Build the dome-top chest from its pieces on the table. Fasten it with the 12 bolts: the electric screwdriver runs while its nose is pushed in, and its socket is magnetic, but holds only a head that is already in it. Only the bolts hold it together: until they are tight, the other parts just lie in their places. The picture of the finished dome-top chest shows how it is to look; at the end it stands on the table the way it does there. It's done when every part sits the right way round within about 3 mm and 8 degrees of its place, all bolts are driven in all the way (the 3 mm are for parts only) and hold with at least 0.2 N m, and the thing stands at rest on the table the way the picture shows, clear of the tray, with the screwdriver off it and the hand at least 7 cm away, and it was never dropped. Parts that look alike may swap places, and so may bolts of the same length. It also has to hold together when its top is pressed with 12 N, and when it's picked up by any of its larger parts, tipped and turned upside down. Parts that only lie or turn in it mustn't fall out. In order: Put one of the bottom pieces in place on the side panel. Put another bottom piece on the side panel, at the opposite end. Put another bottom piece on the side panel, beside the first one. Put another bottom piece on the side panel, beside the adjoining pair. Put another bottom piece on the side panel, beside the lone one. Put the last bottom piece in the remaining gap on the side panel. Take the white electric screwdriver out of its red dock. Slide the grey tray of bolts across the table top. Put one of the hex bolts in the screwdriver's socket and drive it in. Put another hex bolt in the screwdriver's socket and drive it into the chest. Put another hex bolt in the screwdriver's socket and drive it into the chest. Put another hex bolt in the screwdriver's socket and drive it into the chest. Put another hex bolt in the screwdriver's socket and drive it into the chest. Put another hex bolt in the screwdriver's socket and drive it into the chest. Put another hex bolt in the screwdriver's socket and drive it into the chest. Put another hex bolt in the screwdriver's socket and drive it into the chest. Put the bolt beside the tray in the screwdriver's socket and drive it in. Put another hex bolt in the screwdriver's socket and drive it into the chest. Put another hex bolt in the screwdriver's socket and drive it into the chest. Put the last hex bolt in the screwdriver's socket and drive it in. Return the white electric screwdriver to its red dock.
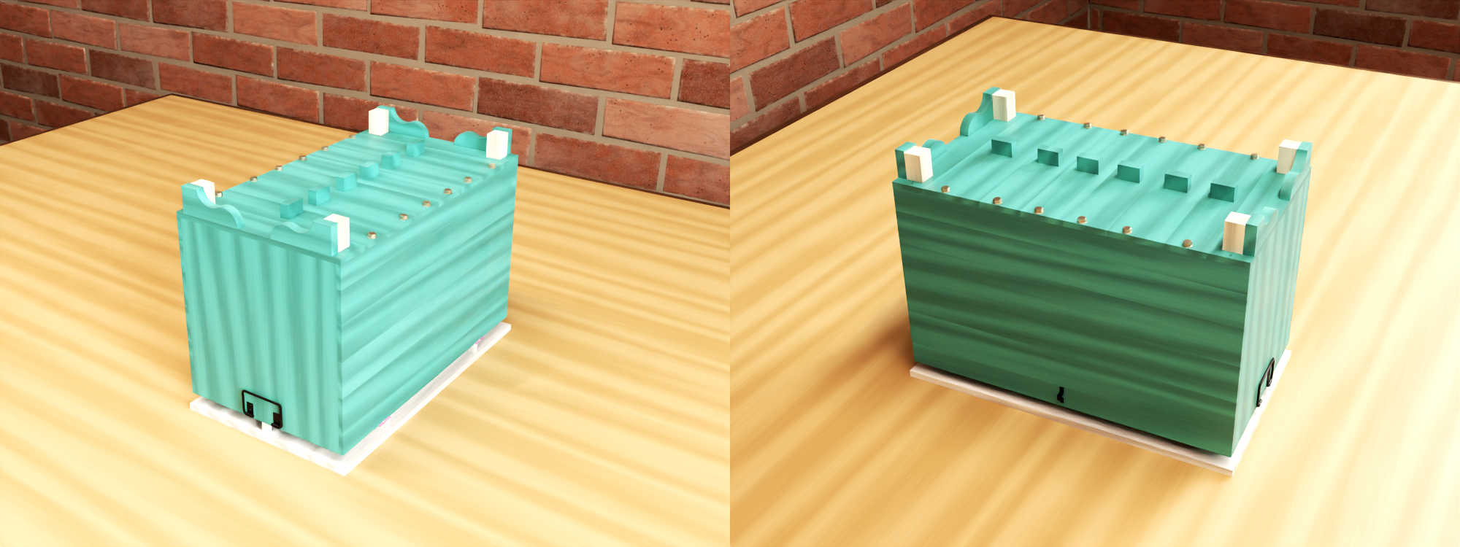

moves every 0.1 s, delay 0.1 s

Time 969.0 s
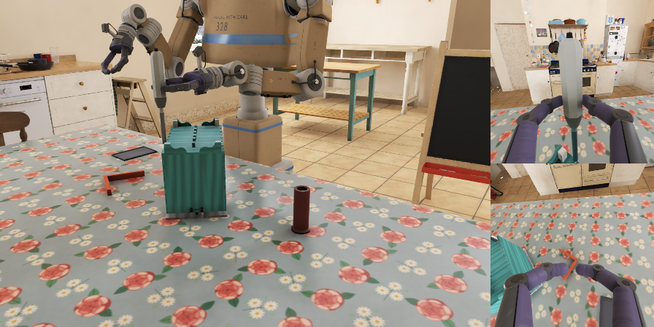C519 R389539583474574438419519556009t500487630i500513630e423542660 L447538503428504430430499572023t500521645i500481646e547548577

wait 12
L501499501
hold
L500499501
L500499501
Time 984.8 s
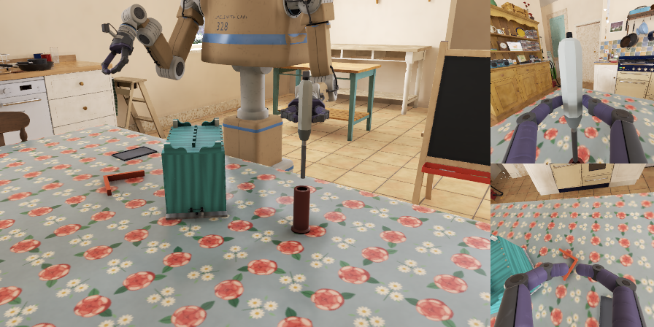C519 R389539583474574438419519556009t500487630i500513630e423542660 L533555477485503401401500515023t500521645i500481646e563555600

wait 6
L500498501
hold
hold
hold
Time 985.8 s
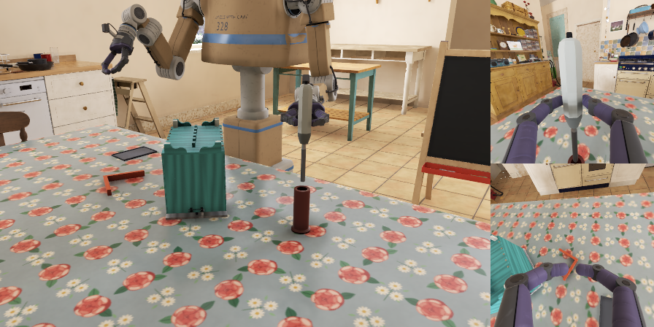C519 R389539583474574438419519556009t500487630i500513630e423542660 L533555477485503401401500516023t500521645i500481646e563555600

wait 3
L500507502
L500520502499501501500
L499529502
L499531501
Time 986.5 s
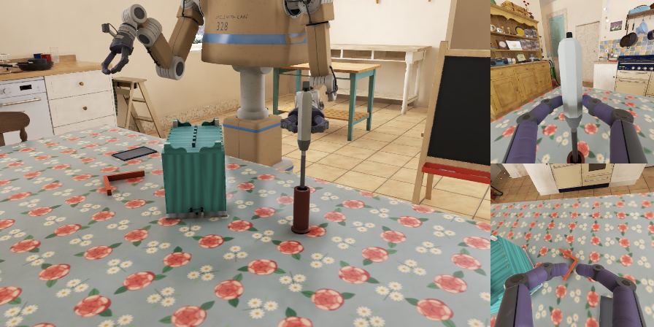C519 R389539583474574438419519556009t500487630i500513630e423542660 L533561477484502401401500516023t500521645i500481646e563555600

L499532502
L499532502
L500526502
L500521502
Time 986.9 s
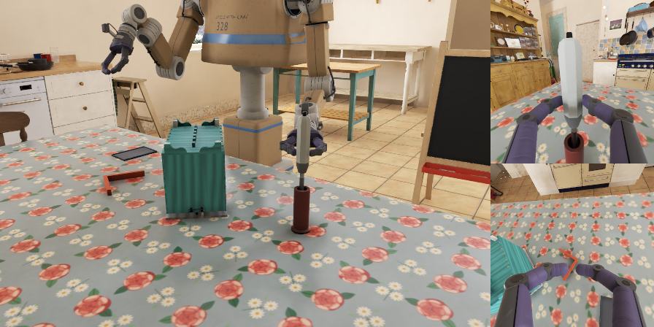C519 R389539583474574438419519556009t500487630i500513630e423542660 L532574477484502401401499516023t500521645i500481646e561555599

L501512502
hold
hold
hold
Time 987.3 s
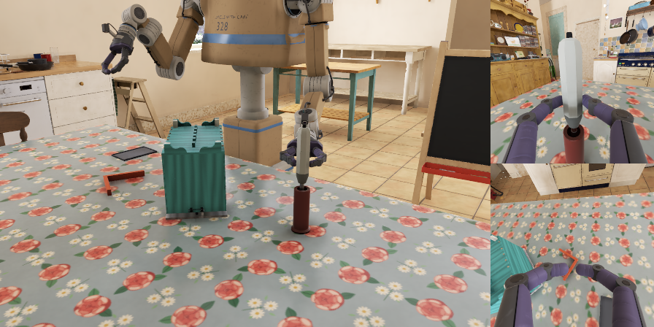C519 R389539583474574438419519556009t500487630i500513630e423542660 L532579477484502401401499516023t500521645i500481646e559555597

hold
L500498501
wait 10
L500499502
L500502502
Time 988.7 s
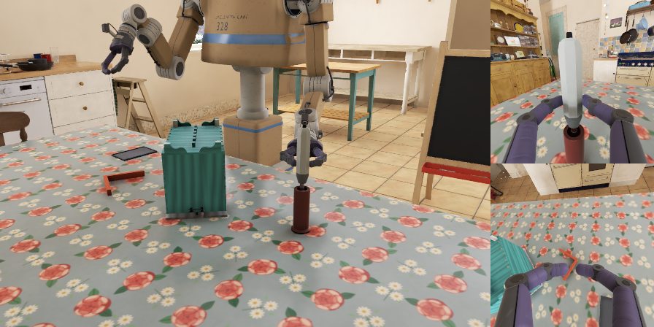C519 R389539583474574438419519556009t500487630i500513630e423542660 L532580477484502401401500516023t500521645i500481646e559555597

L500504501
L500504501
L500503501
L500503501
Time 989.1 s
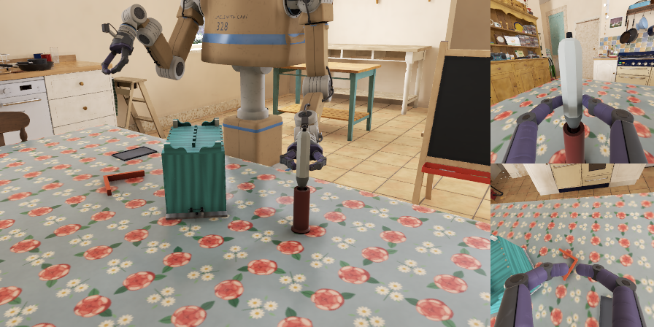C519 R389539583474574438419519556009t500487630i500513630e423542660 L532582477484502401401499516023t500521645i500481646e559555596

L500504501
L501503501
L501503501
L500503500
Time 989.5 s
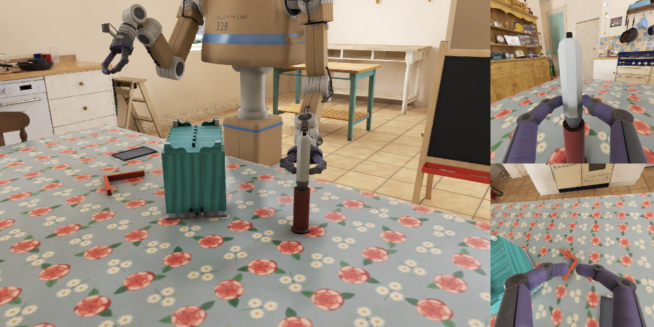C519 R389539583474574438419519556009t500487630i500513630e423542660 L533585477484502401401499516023t500521645i500481646e558555595

L500503501
L500502501
L500503502500499500500
L500497501500500500500
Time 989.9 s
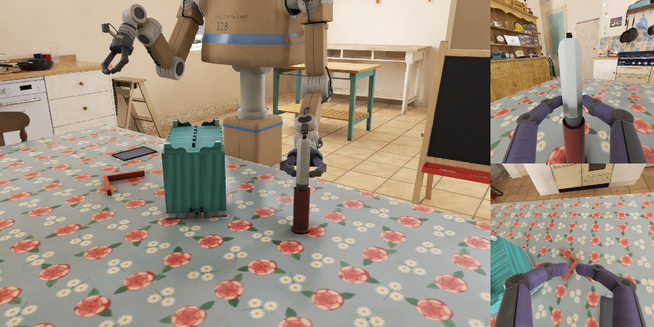C519 R389539583474574438419519556009t500487630i500513630e423542660 L532586477484502401401499516023t500521645i500481646e557554594

L500497501
hold
hold
hold
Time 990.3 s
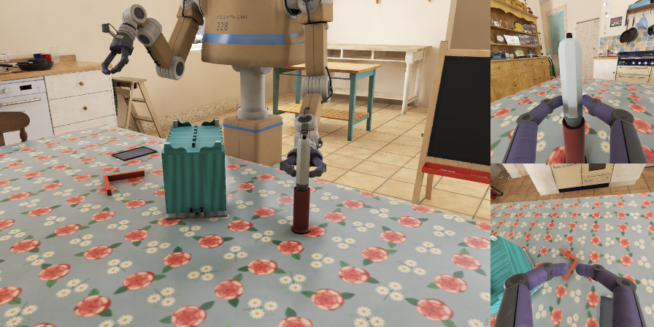C519 R389539583474574438419519556009t500487630i500513630e423542660 L532586477483502401401499517023t500521645i500481646e558554594

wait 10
Lt500475489i500537480
L500498501t500487496i500519493
Lt500501500i500500501
Lt500502500i500498500
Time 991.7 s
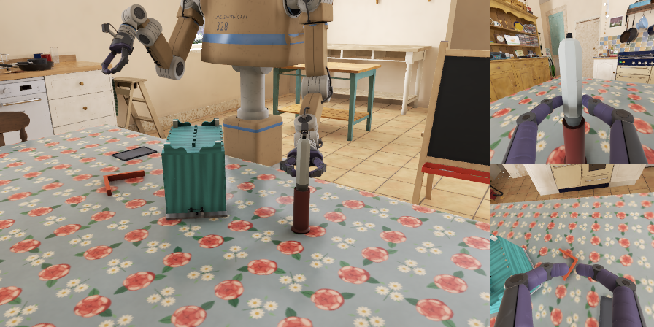C519 R389539583474574438419519556009t500487630i500513630e423542660 L532586477484502401401499516025t500522645i500480647e557554594

L500498501500499500500t500504500i500496500
Lt500511500i500487499
Lt500524500i500476499
Lt500518500i500480500
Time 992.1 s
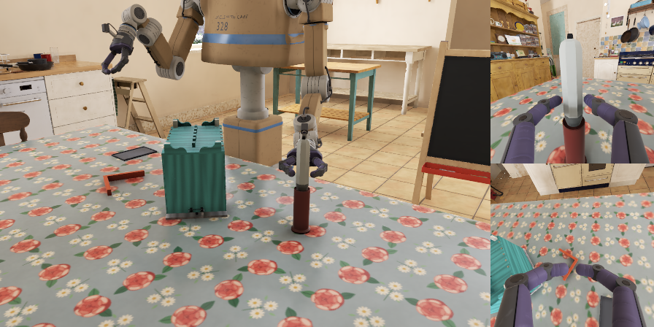C519 R389539583474574438419519556009t500487630i500513630e423542660 L532586477484502401401499516040t500530646i500473646e557554594

Lt500510500i500488500
Lt500501500
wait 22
L501498502
L502498509
